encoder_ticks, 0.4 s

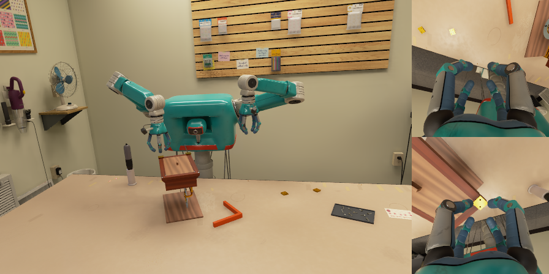R joints 125 45 -109 96 -54 70 41, 455 -113 244, 0 -1 -100, -94 -34 0, 38, tips 0 -26 124, 26 0 123, 0 26 123, -26 0 123. L joints 92 78 -60 110 -69 104 27, 406 299 308, 0 0 -100, 87 -50 0, 39, tips 0 26 123, 26 0 123, 0 -26 123, -26 0 123. Torso joints 379. Base. Camera 1692 314 643, -95 -16 -27, -15 99 -7
3476,2559,804,3138,1436,2843,2512,38,0,-26,124,26,0,123,0,26,123,-26,0,123,3100,2930,1365,3302,1268,3228,2358,39,0,26,123,26,0,123,0,-26,123,-26,0,123,379,0,0,2048

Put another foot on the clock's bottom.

3478,2561,805,3136,1438,2847,2510,39,0,-27,123,27,0,123,0,26,123,-25,0,123,3100,2930,1365,3302,1267,3228,2358,39,0,26,123,27,0,124,0,-26,124,-26,0,124,379,0,0,2048
